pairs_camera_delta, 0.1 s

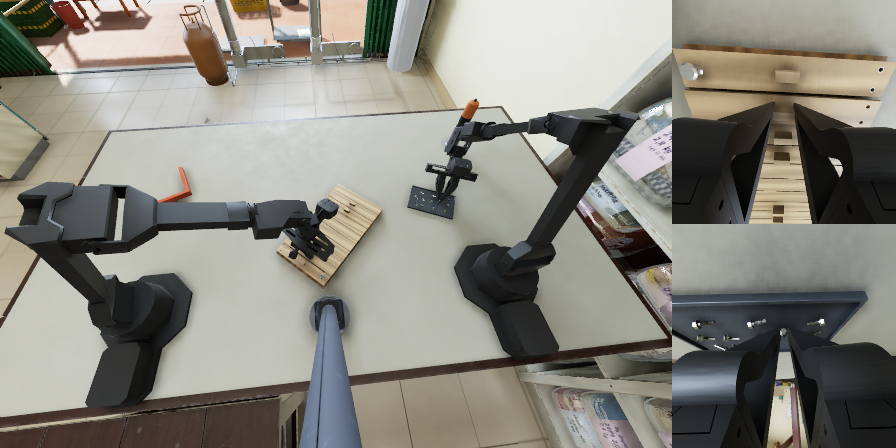R 349 -85 782, -17 90 41, 96 24 -14, 6. L -76 82 664, -1 50 87, -80 -52 29, 17. Head -6 60. Camera 652, 0 -50 -87

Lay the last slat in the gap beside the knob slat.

R: position x=+0 y=+0 z=+0 rotation rx=-0.1 ry=+0.0 rz=-0.1 grip=-4 | L: position x=+0 y=+1 z=+1 grip=-4
